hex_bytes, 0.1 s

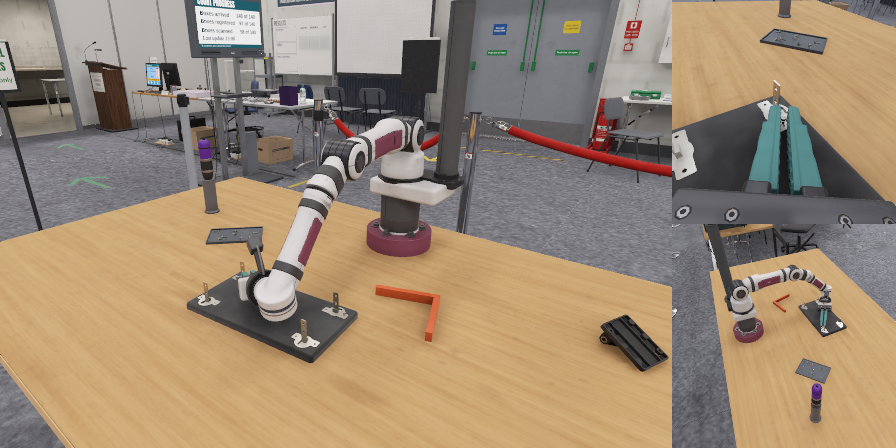R -186 439 788, -37 32 87, 92 2 39, 6. Camera 1232, 0 38 93, 100 0 0

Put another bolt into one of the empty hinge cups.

7EF801807800800800FFF
